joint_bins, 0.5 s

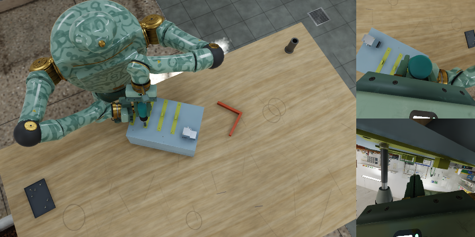R joints 132 22 -130 139 133 46 -82, 401 83 191, 26 94 -20, -90 16 -40, 2. L joints 124 30 -69 124 130 -115 111, 455 47 298, 44 -24 -86, -41 -91 5, 33. Torso joints 179. Base. Camera 864 8 1384, -29 13 -95, 43 90 0

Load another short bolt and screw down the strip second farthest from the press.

128 128 128 128 128 128 128 0 128 128 128 128 128 128 128 3 128 128 128 128
